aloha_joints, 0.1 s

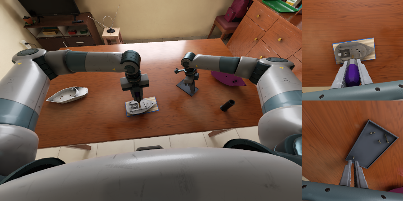R joints 69 43 -93 92 -109 98 -5, 554 -360 34, -22 -35 -91, 85 -53 0, 10. L joints 78 23 -91 120 -103 90 -76, 463 37 145, 0 0 -100, 13 -99 0, 29. Torso joints 741. Base. Camera 122 -8 689, 50 -5 -86, -9 -100 0
[1.363, 0.401, -1.596, 2.095, -1.798, 1.579, -1.318, 0.23, 1.211, 0.742, -1.627, 1.611, -1.902, 1.705, -0.094, 0.07, 0.741, 0.000, 0.000, 0.000]

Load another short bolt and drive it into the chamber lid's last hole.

[1.360, 0.401, -1.600, 2.093, -1.804, 1.578, -1.319, 0.15, 1.211, 0.742, -1.627, 1.611, -1.901, 1.705, -0.094, 0.08, 0.741, 0.000, 0.000, 0.000]
